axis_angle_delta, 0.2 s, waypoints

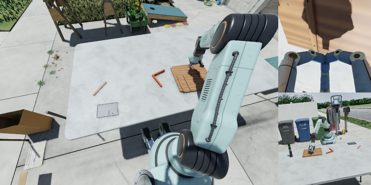R 505 -388 61, 18 -30 -94, 49 85 -18, 0, tips 0 -7 132, 7 4 133, -7 5 132. Base. Head -14 62. Camera 41 194 650, 46 -11 -88, -24 -97 0

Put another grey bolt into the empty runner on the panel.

position: 0.5 -2.5 -0.3; rotation: -0.37 -0.22 -0.90 1.7; thumb: 0.0 0.1 0.0; index: -0.6 -0.3 -0.6; middle: 0.3 -0.1 -0.2
base: 0.0 0.0 0.0
head: -0.1 -0.1
